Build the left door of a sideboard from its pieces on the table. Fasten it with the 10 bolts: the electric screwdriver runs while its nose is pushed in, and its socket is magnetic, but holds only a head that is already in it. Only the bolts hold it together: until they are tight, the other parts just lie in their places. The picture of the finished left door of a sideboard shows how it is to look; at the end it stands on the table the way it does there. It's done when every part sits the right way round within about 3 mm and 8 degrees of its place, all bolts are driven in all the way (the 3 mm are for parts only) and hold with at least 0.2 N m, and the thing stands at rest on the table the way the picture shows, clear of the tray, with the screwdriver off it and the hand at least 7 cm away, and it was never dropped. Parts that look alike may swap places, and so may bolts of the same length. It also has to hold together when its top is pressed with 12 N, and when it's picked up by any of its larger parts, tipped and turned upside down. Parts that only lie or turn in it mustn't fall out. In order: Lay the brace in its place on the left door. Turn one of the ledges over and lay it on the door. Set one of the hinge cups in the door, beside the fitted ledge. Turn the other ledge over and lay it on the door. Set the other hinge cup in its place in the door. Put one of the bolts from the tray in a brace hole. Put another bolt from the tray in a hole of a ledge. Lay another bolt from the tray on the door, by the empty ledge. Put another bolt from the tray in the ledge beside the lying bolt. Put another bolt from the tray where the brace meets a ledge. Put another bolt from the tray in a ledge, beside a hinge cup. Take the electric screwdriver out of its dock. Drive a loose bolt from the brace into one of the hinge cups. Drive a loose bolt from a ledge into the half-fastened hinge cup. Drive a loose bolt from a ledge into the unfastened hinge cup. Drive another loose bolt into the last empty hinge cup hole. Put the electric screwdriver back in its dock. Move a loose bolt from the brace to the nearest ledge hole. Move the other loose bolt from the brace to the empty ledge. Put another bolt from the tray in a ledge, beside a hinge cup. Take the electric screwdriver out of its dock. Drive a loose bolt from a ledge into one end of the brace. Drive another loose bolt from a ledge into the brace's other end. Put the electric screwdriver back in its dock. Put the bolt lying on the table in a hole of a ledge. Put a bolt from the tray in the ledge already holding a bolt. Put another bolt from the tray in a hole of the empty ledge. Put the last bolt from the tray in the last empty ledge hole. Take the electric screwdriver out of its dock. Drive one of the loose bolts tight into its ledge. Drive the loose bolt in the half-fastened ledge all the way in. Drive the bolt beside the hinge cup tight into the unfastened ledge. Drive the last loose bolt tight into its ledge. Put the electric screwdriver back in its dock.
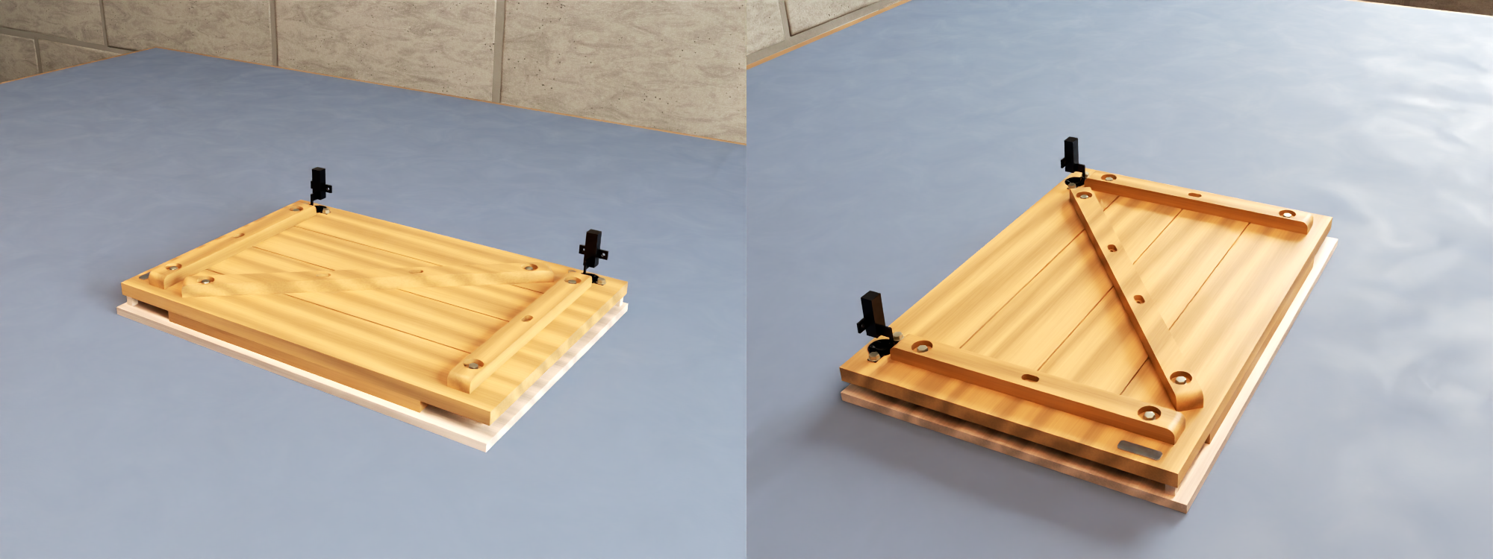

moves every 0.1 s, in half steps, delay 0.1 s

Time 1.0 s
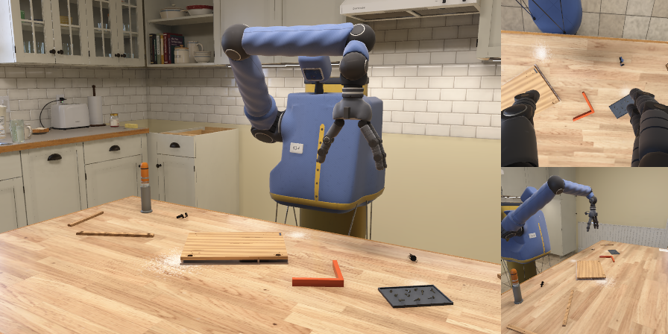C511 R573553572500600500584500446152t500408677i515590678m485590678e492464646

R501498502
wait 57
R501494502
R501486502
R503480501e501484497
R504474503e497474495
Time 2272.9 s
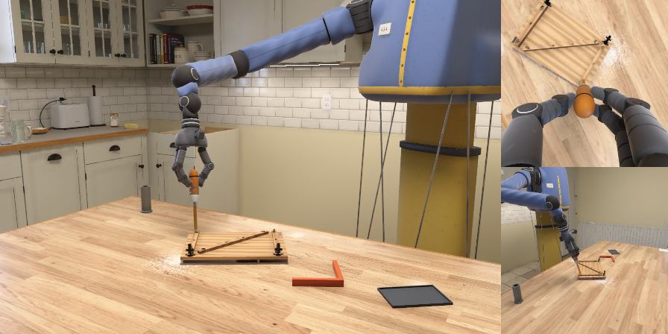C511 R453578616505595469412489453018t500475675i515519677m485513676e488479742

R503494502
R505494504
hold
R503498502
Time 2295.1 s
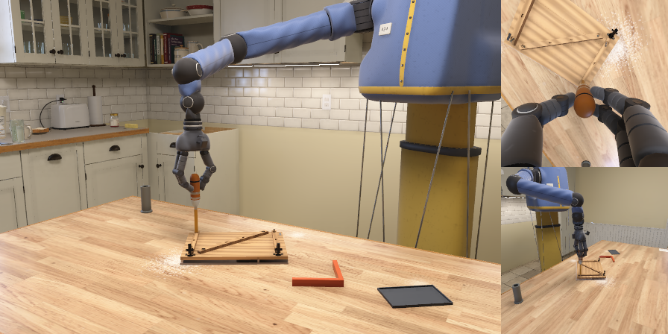C511 R456579605500600495413498451018t500475675i515519677m485513676e485465709

hold
hold
hold
hold
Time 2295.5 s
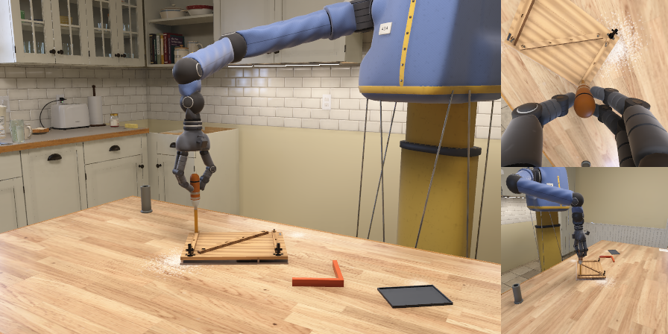C511 R456579605500600495413498451018t500475675i515519677m485513676e485464708

R504502501
hold
hold
R504504498
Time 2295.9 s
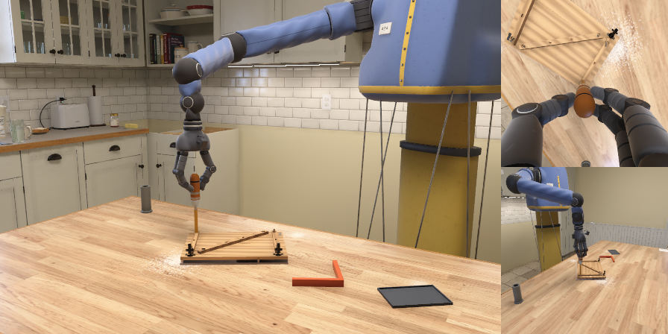C511 R456579605500600495413498451018t500475675i515519677m485513676e485464709

hold
hold
hold
hold
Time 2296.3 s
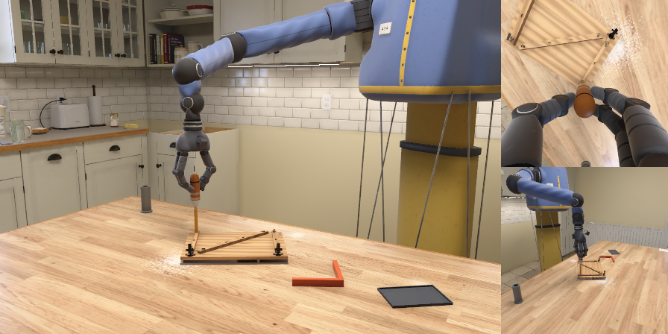C511 R456579605500600495413498451018t500475675i515519677m485513676e485464708

hold
hold
R504504501
hold
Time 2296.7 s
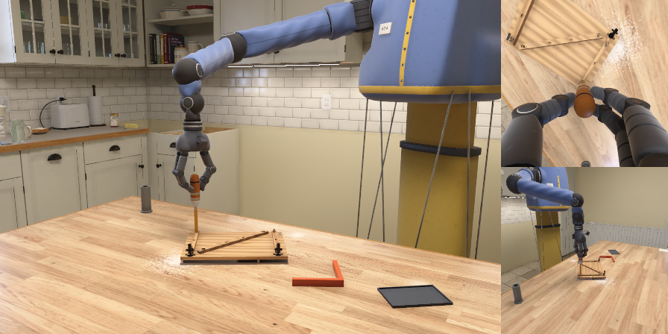C511 R456580605500600495413498451018t500475675i515519677m485513676e485464708

R503502500
hold
R506502499
R506502499
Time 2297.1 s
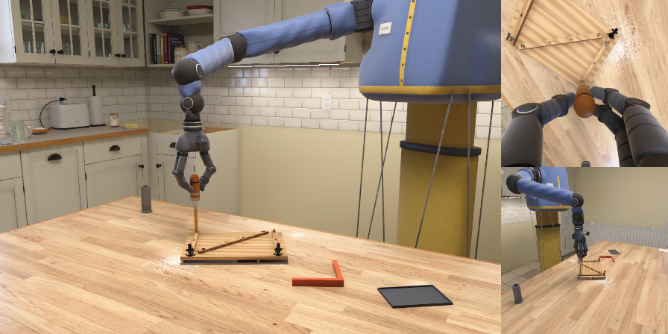C511 R456580605500600495413498451018t500475675i515519677m485513676e485464708

hold
hold
hold
hold
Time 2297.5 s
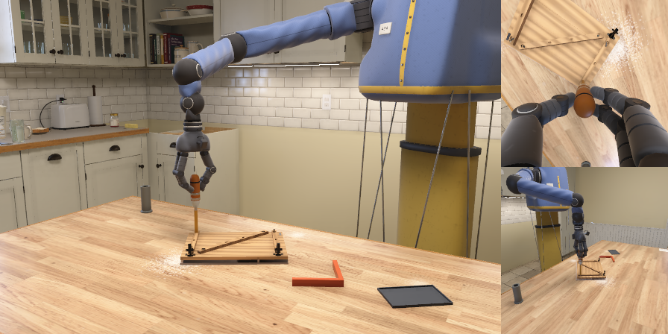C511 R456580605500600495413498451018t500475675i515519677m485513676e485464708

hold
R503502500
hold
hold
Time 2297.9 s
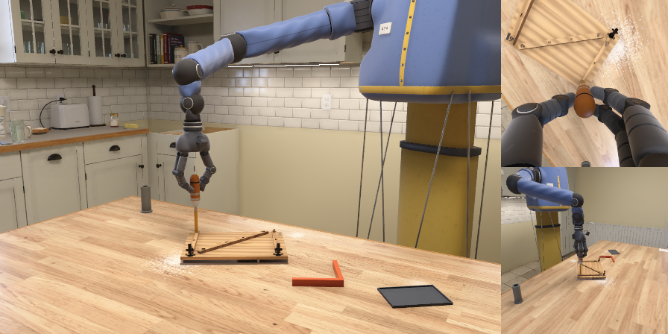C511 R456580605500600495413498451018t500475675i515519677m485513676e485464708

R504504501
hold
hold
R503502500
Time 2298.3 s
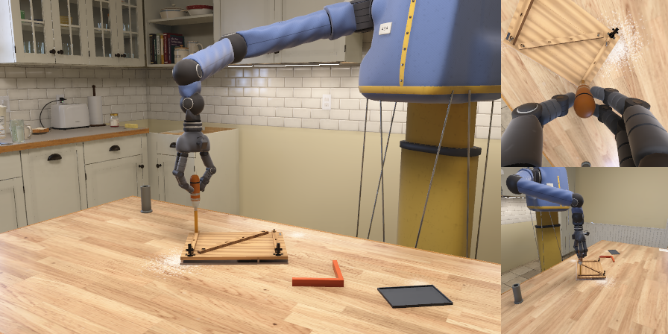C511 R456580605500600495413498451018t500475675i515519677m485513676e485464708

hold
hold
hold
hold
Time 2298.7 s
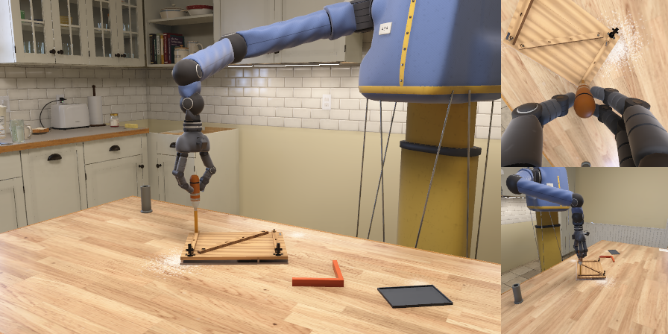C511 R455580605500600495413498451018t500475675i515519677m485513676e485464708

R506504499
hold
R504504498m500493497
hold
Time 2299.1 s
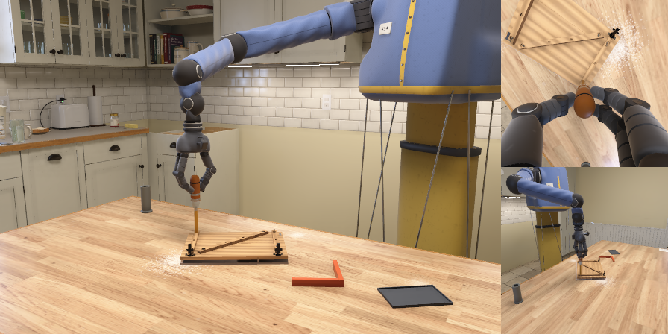C511 R456580605500600495413498451018t500475675i515518676m485513676e485464708

hold
R503502500
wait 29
Rm500494498
hold
hold
hold
hold
hold
hold
hold
hold
hold
hold
hold
R503502500500496500500
R503500500500490500500
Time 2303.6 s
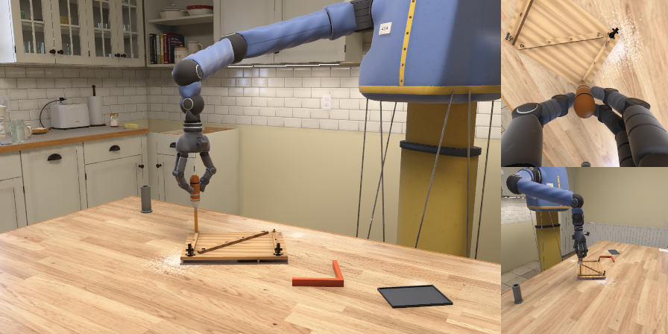C511 R456580605500600495413498451018t500475675i515518676m485513676e485465708

R504498498500484500500
R502496497499484502500
R502496497499488502500e499492492
R503494500
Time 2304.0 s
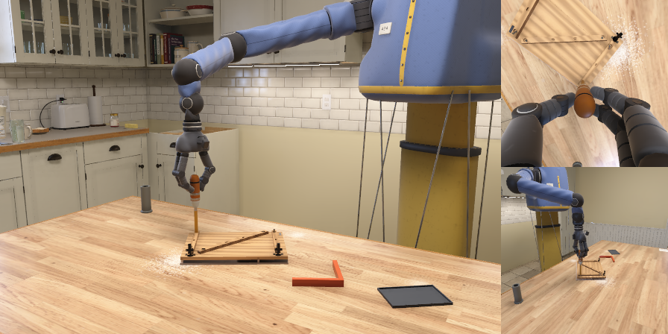C511 R455580605501600495418497442018t500475675i515518676m485513676e485464708

R504494498500502500500
R503494500500508500500
R503492500500512500500
R504492501500516500500
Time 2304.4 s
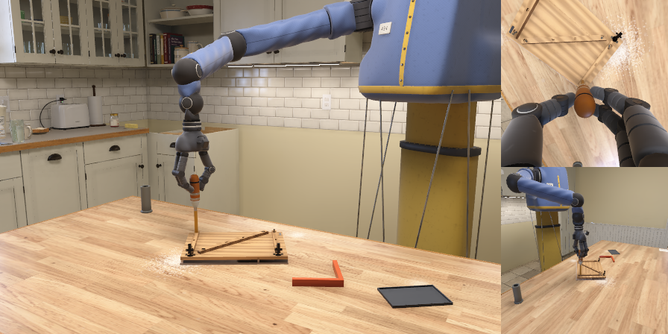C511 R455580605501600495417498444018t500475675i515518677m485513676e485462708

R504492498499512502500m500493497
R504492498499502502500
R506492499500494500500
R507490501500488500500
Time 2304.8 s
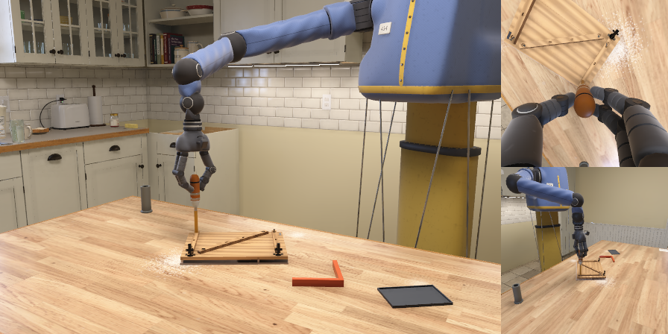C511 R456580605501600495414498449018t500475675i515518677m485513676e485463708

R504492501
R502494501500500500500
R502496501500506500500
R503496500500506500500
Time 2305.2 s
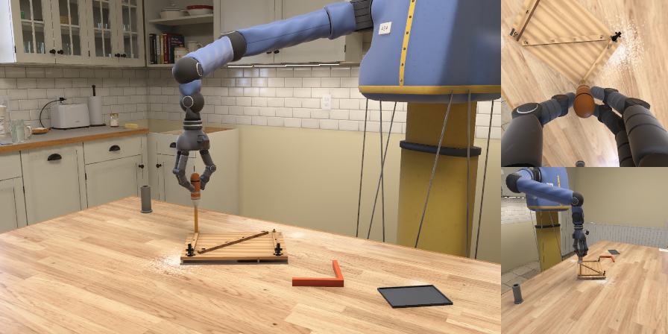C511 R456579605501600495416498446018t500475675i515518677m485513676e484463709

R503496500500504500500
hold
R503494500
hold
hold
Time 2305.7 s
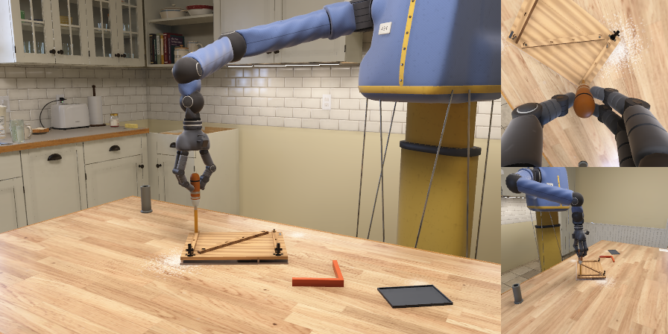C511 R456579605501600495414498448018t500475675i515518677m485513676e485463709

hold
hold
hold
hold
hold
hold
hold
hold
hold
hold
Rt500520492
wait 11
Rm500494498
hold
hold
hold
hold
hold
hold
R503486500
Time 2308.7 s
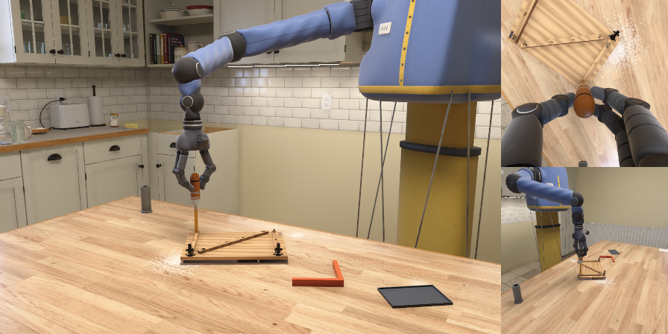C511 R456579605501600495414498448018t500475675i515518677m485513676e485463709

R502474501
R499468504
R498470506e494478498
R499480504
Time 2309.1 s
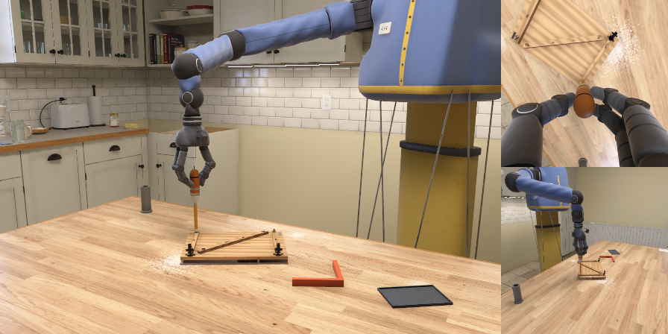C511 R455575605501600494414498448018t500475675i515518677m485513676e484461710

R502488501
hold
hold
hold
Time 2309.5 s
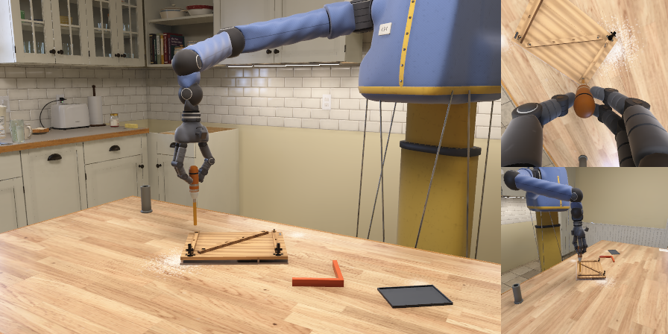C511 R455573606501600495414498448018t500475675i515518677m485513676e483458710

hold
hold
hold
hold
Rm500493497
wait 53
R503494500497500500500
R496494502490502497500
R488494508479506491500e496514556
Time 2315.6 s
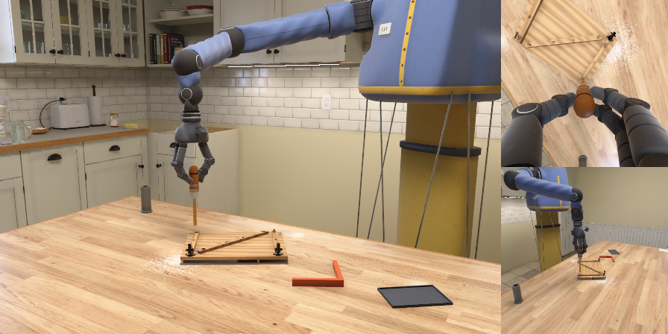C511 R455573606501600494414497448018t500475675i515518677m485513676e483459711

R480498515466508485500
R474502517452510480500
R468510518446512475500
R466520517442512474500e526574602
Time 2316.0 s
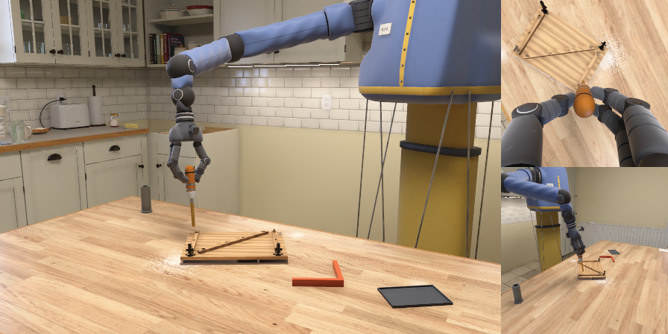C511 R451573608510595471411495454018t500475675i515518677m485513676e483464730

R469534516440510473500
R472540516444510474500
R480540515455508477500m500494498
R487530507467506484500
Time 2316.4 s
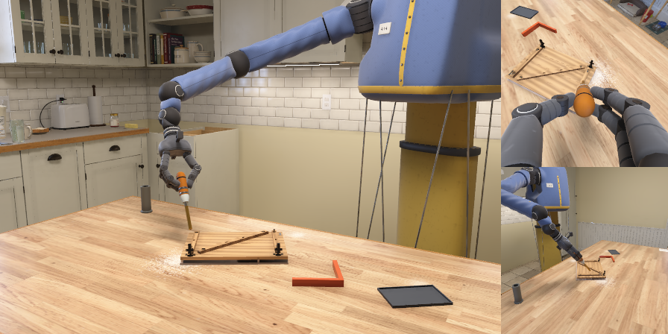C511 R444580610524572435407497463018t500475675i515518677m485513676e489481747

R496516489481504492500
R502508478
R506508479
R507516491
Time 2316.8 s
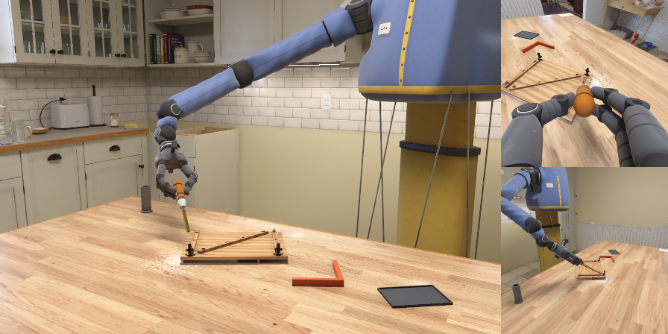C511 R442585609527560424406499465018t500475675i515518677m485513676e493489746

R505510497
R503500500
hold
hold
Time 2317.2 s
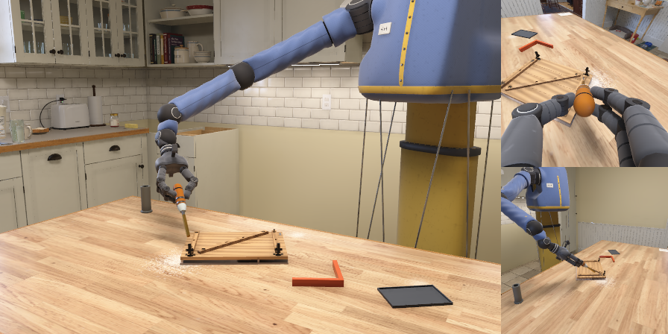C511 R442588607527559424406499466018t500475675i515518677m485513676e493491745

hold
hold
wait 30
R504498495499494504500
R503502490496488512500
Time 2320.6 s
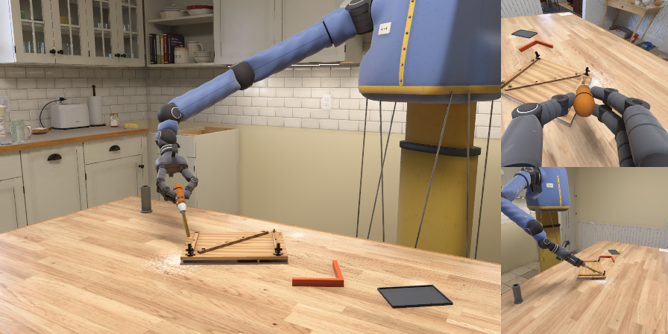C511 R442588607527559424406499466018t500475675i515518677m485513676e493491745

R502506478491480518500e489488456
R502508471487470526500
R501504470488470528500
R503504477490476523500
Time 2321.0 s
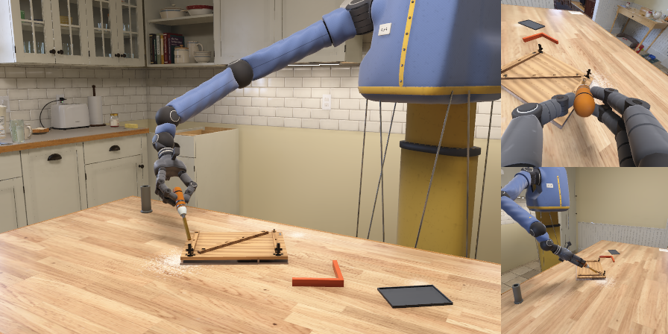C511 R443590603531558425414484452018t500475675i515518677m485513676e491488737

R503502490494486513500
R502496497
hold
R504496501
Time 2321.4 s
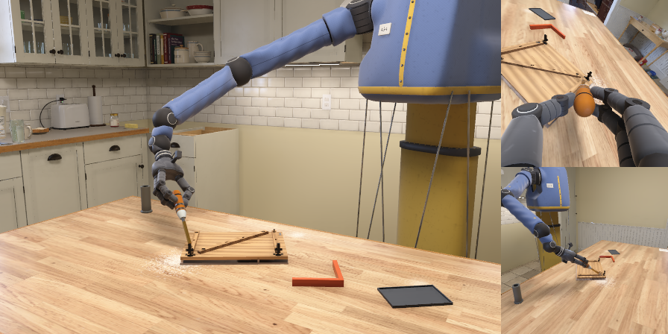C511 R442591600533558426423472443018t500475675i515518677m485513676e490486731

hold
hold
hold
hold
hold
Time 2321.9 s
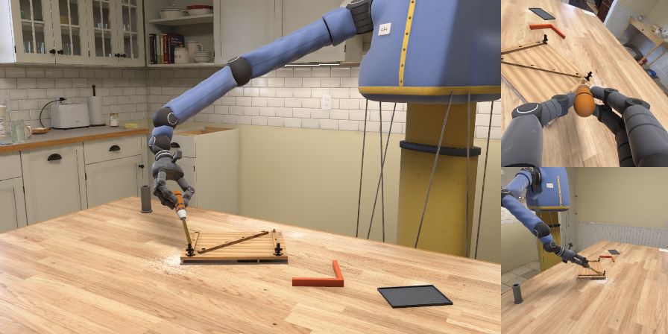C511 R442591600533559426422472443018t500475675i515518677m485513676e490486731

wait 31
R504496498
R507500498
R508500496
R508500496
R505498497
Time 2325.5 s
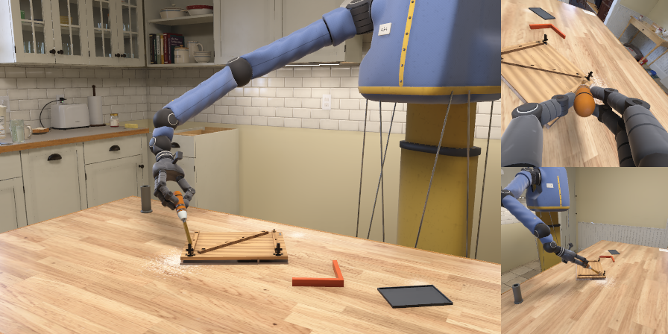C511 R443592599533559426422472443018t500475675i515518677m485513676e491487731

R505498497
R505498497
hold
R504498498
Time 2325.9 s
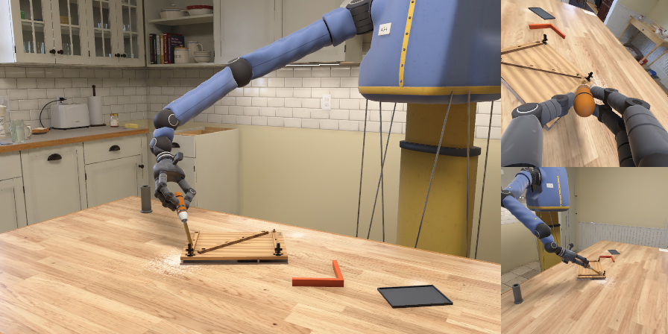C511 R444593598533559426422472443018t500475675i515518677m485513676e491487730

R504500498
R507500498
R507498498
R507500495
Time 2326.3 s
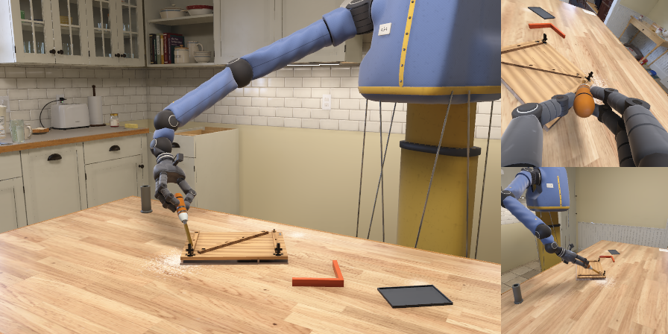C511 R444593598533559426422472444018t500475675i515518676m485513676e491488730

R503494500
hold
hold
hold
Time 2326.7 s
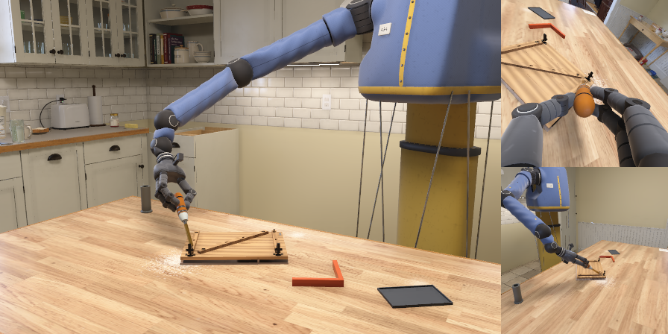C511 R444593598533558426422472444018t500475675i515518676m485513676e491488730

hold
hold
hold
hold
hold
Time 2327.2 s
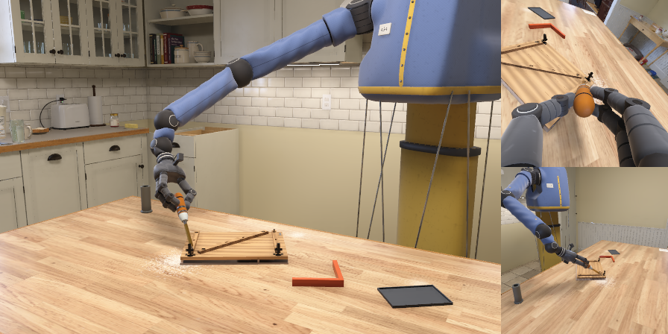C511 R444593598533559426422472444018t500475675i515518676m485513676e491488730

Ri500477490
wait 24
R503496502
R501490508
R497484513
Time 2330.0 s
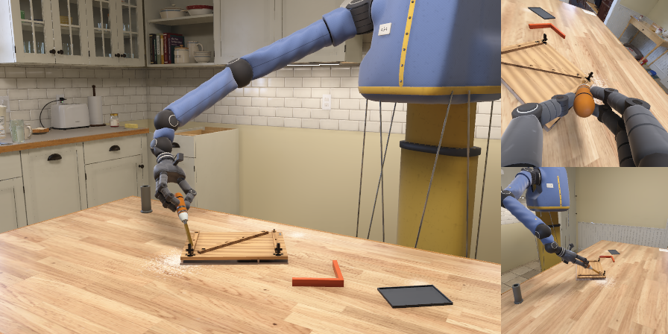C511 R444593598533559426422472444018t500475675i515518676m485513676e491488730

R493478522500498500500
R490474528
R490476528
R493480525503500500500
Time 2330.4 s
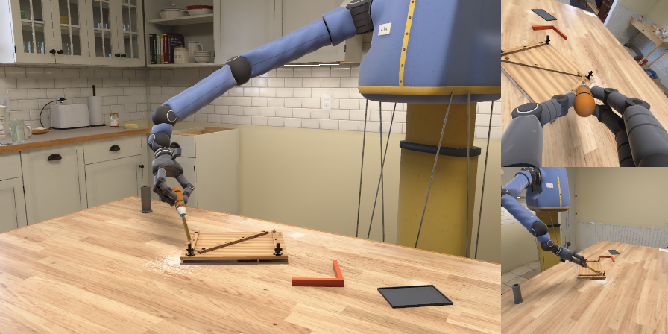C511 R441589604533559426423472443018t500475675i515518677m485513676e490485734

hold
R502494501
hold
hold
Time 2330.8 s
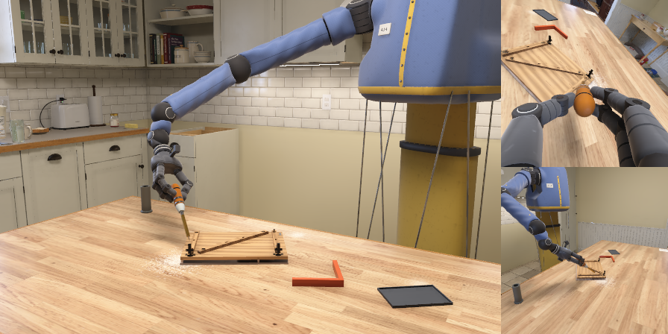C511 R440588606533560427423473443018t500475675i515518677m485513676e489484736

hold
hold
hold
hold
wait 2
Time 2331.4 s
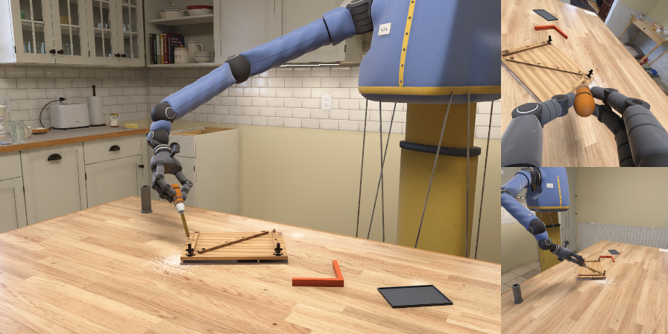C511 R440588606533560427423473443018t500475675i515518677m485513676e489484736

hold
hold
hold
hold
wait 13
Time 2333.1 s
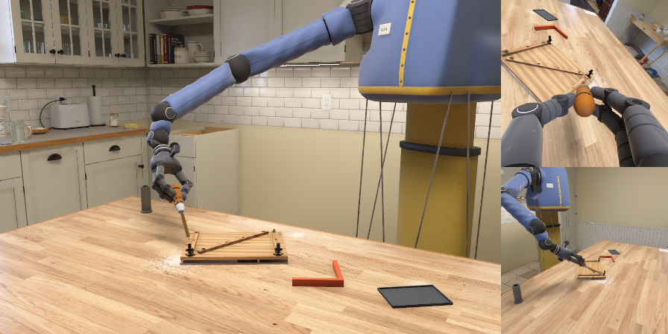C511 R440588606533560427423473443018t500475675i515518677m485513676e489484736

hold
hold
hold
hold
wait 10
